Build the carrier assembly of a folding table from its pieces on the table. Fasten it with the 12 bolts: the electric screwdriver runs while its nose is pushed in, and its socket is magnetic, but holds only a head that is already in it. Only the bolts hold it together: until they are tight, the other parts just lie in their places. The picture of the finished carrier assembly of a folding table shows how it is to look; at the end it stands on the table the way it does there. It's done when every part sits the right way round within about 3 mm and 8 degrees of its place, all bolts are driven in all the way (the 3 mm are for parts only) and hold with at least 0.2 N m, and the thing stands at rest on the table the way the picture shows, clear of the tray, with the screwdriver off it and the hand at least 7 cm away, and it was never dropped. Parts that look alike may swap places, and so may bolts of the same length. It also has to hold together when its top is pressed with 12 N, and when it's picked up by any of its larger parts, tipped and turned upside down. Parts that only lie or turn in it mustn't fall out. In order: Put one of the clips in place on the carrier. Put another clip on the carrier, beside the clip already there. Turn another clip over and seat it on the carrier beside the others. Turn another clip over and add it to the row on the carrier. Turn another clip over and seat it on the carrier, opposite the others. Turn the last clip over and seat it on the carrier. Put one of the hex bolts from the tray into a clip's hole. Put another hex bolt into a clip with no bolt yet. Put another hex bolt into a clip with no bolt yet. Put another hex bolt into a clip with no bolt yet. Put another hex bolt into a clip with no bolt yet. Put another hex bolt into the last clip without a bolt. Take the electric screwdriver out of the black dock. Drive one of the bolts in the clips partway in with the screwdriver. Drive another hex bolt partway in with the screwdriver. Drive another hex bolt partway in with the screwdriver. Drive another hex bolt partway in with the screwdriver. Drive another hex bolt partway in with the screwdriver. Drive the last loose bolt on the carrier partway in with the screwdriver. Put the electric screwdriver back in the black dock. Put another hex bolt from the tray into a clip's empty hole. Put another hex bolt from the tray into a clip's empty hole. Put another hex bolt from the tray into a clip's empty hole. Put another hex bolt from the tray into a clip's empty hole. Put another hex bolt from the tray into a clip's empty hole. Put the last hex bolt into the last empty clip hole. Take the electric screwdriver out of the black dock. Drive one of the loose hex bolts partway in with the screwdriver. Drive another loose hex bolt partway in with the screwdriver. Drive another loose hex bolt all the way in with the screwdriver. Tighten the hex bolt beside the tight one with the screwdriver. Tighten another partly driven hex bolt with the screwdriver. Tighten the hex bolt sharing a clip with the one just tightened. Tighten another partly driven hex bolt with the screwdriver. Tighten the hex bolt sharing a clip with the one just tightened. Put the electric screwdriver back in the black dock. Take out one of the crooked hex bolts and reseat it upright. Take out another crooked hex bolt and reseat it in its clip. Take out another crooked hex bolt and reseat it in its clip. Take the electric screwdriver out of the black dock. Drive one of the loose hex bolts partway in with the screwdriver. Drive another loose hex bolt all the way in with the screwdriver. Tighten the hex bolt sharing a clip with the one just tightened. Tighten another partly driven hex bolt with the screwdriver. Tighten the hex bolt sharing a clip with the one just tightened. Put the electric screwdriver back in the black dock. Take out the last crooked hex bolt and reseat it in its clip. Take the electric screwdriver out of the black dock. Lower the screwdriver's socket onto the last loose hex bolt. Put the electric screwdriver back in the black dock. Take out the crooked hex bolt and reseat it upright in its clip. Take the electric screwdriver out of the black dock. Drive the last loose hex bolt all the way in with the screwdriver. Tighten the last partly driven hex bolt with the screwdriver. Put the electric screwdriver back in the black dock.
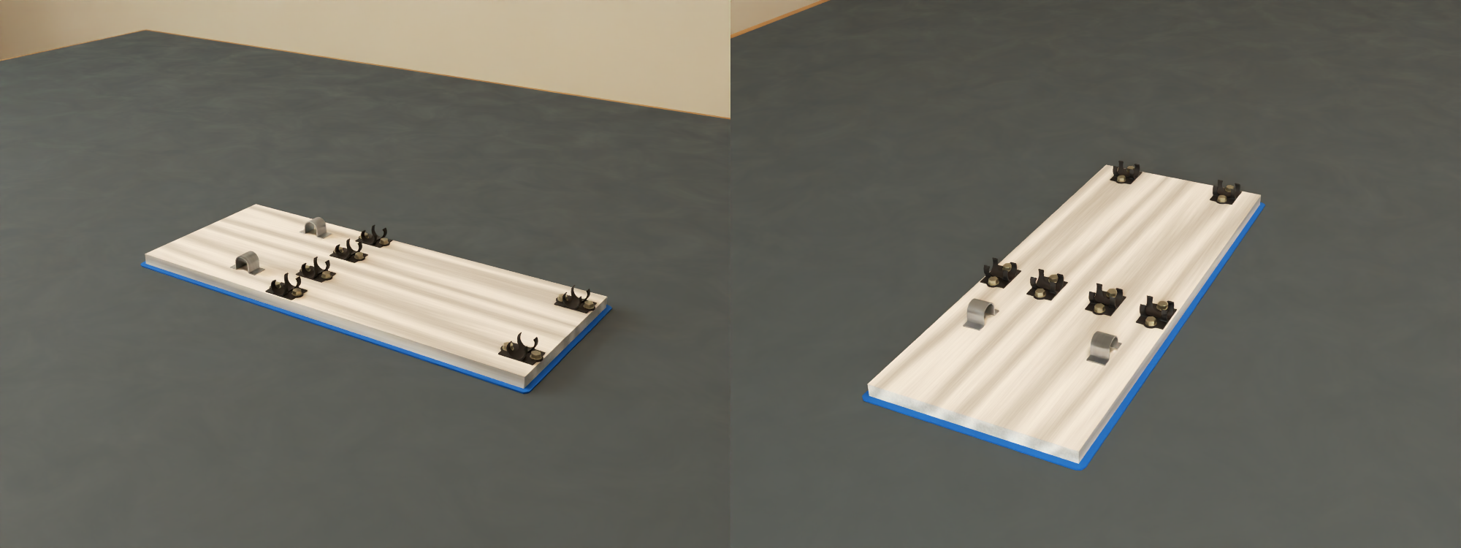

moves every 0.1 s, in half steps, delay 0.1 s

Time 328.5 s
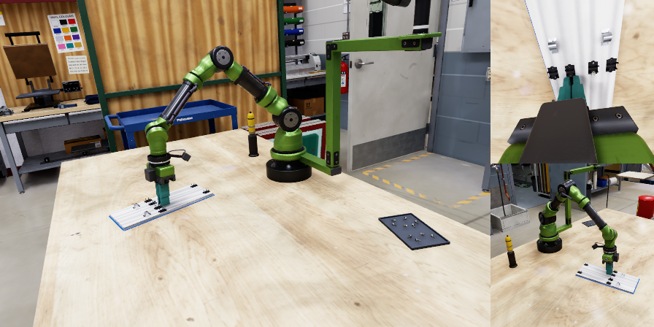C520 R423615492495600496434500575006e476510529

R499502498
R500504500
R500504500
R500504500
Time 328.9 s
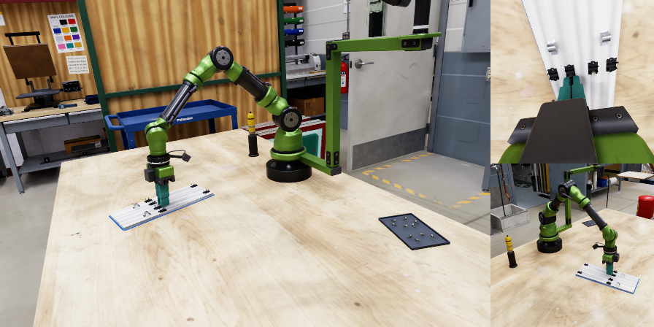C520 R423616492495600496436500576006e476510529

R500504500
hold
hold
hold
Re503500490
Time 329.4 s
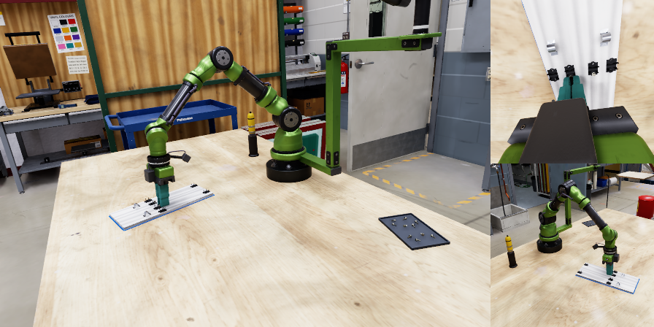C520 R423616491494600496436500576006e476510529

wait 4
R501500502
hold
R500498500500504500500
hold
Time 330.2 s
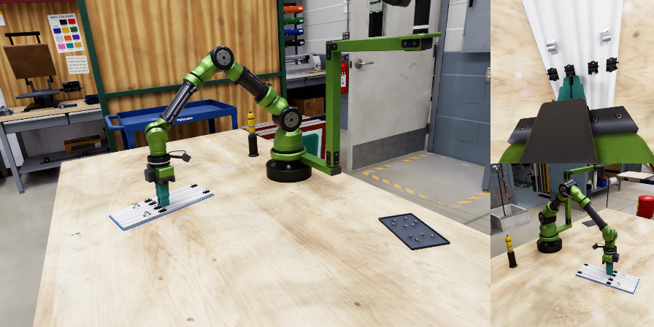C520 R423616492495600496436500577006e477510528

R502498499500504500500
R502500499500504500500
R500502500
R500504500
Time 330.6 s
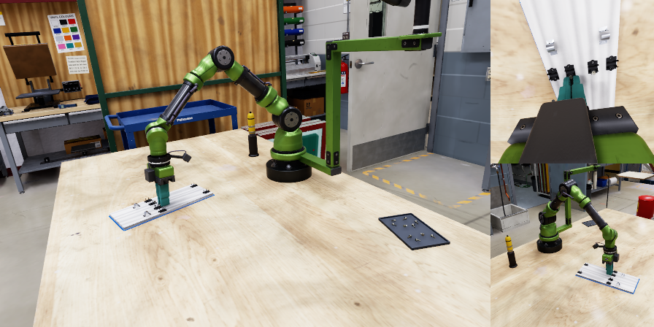C520 R423616492494600496438500579006e477510527

R500504500
hold
hold
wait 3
Re503500490
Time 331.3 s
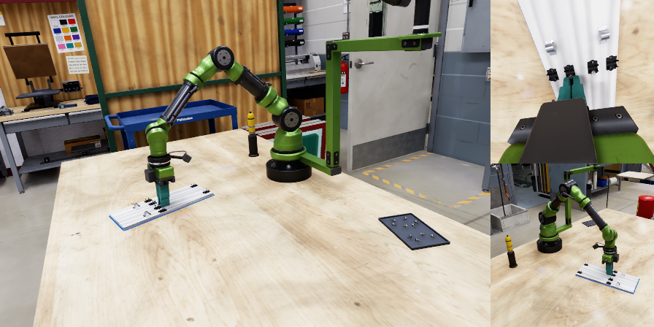C520 R423616492494600496438500579006e477510527

hold
hold
hold
hold
R500504500
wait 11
R500502500500500500515
R500502500500500500507
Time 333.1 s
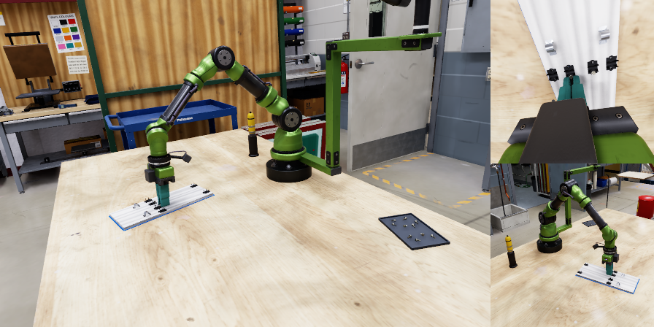C520 R423616492494600496438500579006e478510526

hold
hold
hold
R500498500
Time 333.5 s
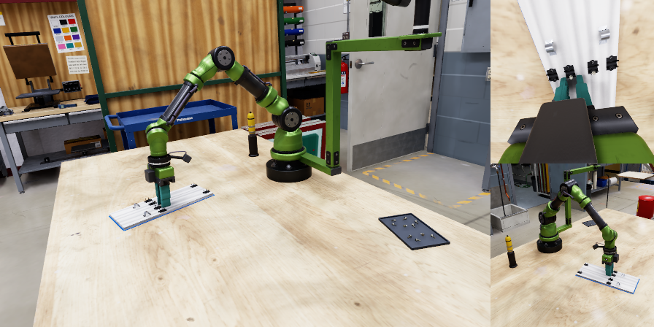C520 R423616492494600496438500579013e478510526

R500494500
R500486500
R500482500
R500486500
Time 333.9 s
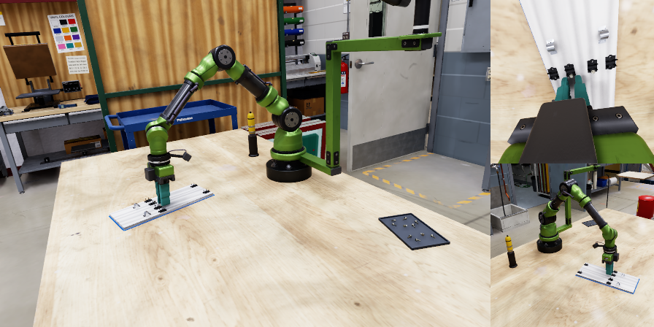C520 R423614492494600496438500579013e479509527

R501492502
hold
R500500500
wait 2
Re506498491
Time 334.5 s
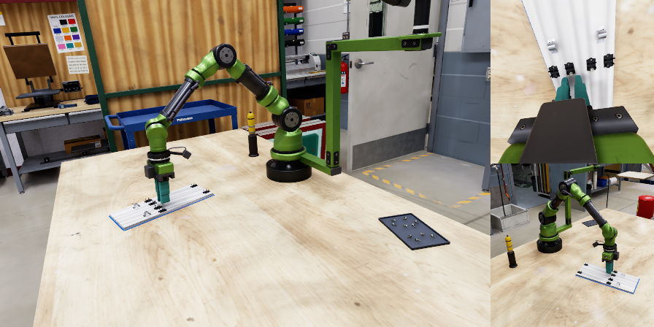C520 R423613492494600496438500579013e479508527

hold
hold
hold
hold
hold
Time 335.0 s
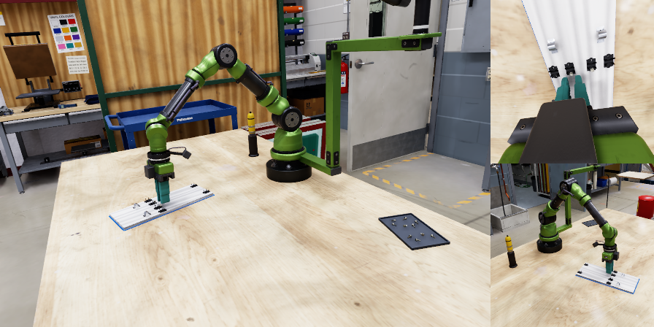C520 R423613492494600496438500579013e480508526

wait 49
R500498500
R500492500
R500482500
R502470499
R507464493
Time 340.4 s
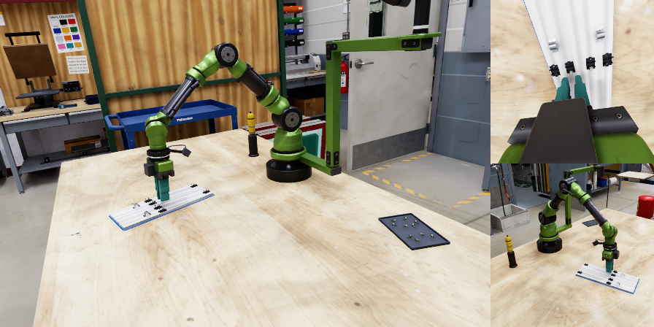C520 R423609492494600496438500579013e481507526

R519474482500500497500
R537486469504500495500
R556496455505502494500
R571500441507502493500
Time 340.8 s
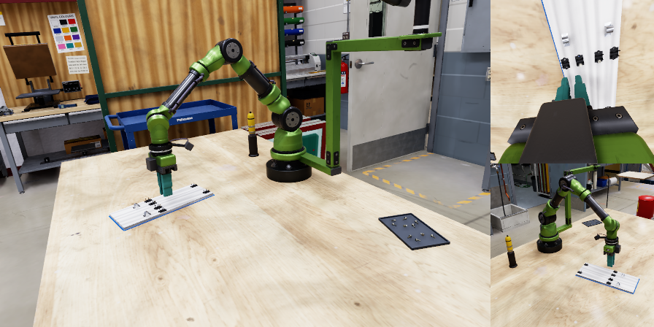C520 R431606485497600498439500579013e485504524

R579502435507502490500
R581504434507502490500
R581504434506502491500
R584504435506504491500
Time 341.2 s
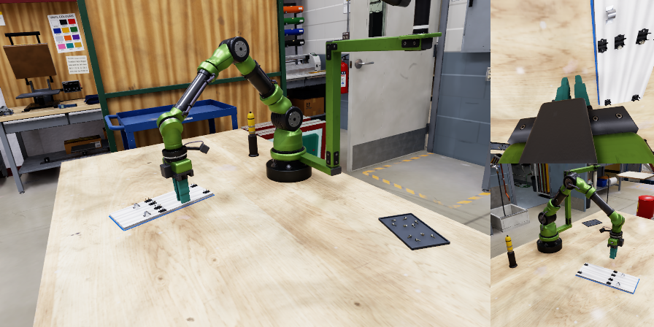C520 R448606471504600503440500580013e490504516

R586502438507504490500
R585500441507502490500
R585502443506502491500
R585502446506502491500
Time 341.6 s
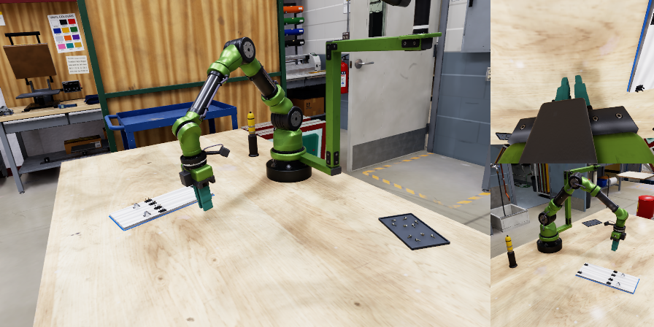C520 R466606459511599508442499581013e494506508

R587502450507502490500
R588500451507502490500
R589502453505502489500
R592502456505502489500
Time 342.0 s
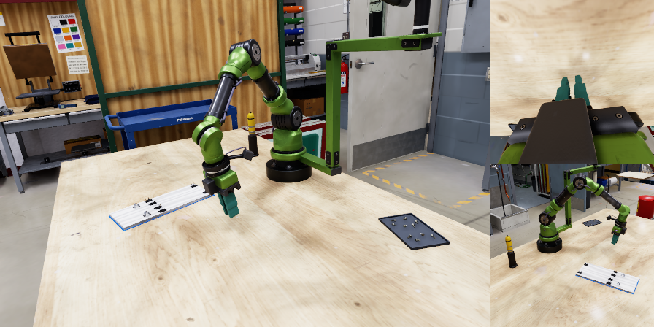C520 R485607448518598513443500582013e499508501

R592502460506502491500
R593502465506502491500
R595502468506504491500
R597502470506504491500
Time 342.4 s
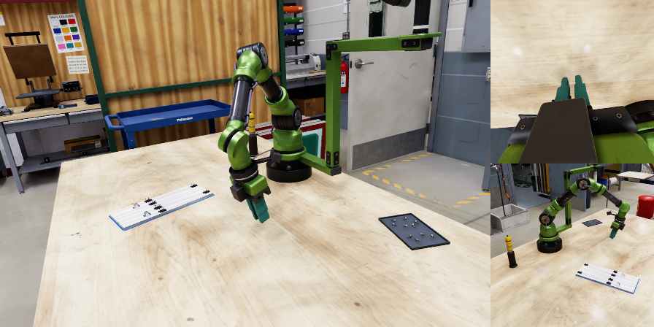C520 R505607440525595517445500583013e504511495

R598502476506502488500
R598502479506502488500
R600502482506502491500
R600502485506502491500
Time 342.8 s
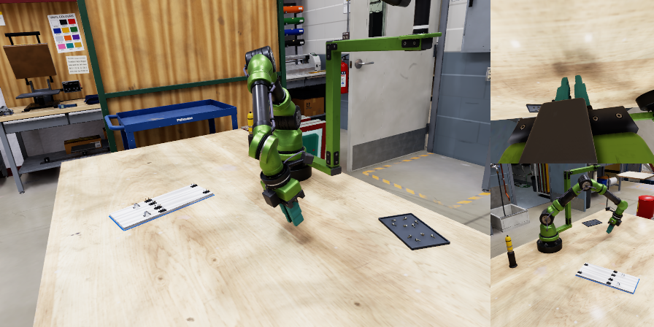C520 R527608435532592521446499584013e509514489

R602502488505502489500
R603502492505504489500
R604500494505504489500
R605502495506502491500
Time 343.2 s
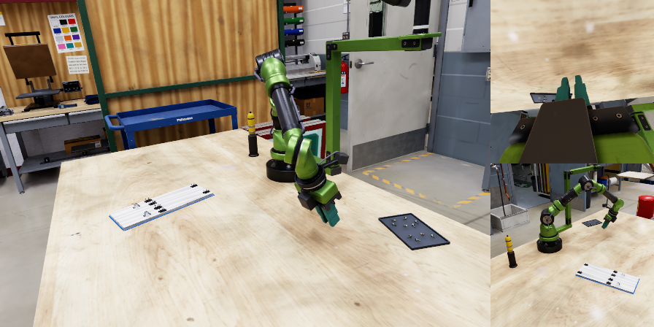C520 R546608434538589524448500585013e514516486

R605502495506502491500
R604502497506502488500e521524478
R602502498505502489500e511530477
R592502500504502492500e508530480
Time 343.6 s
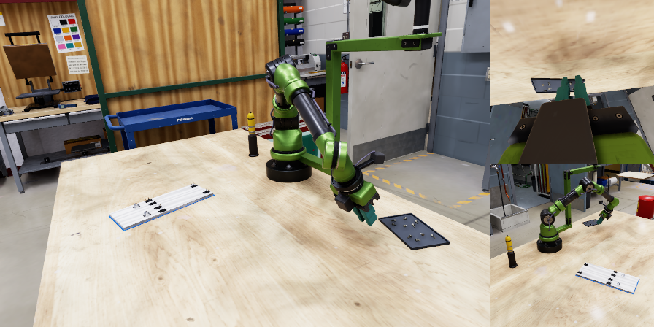C520 R571608433546585528449500586013e521521480

R574502500504502492500e504526482
R550506501503502493500
R527514500e495520489
R512518499
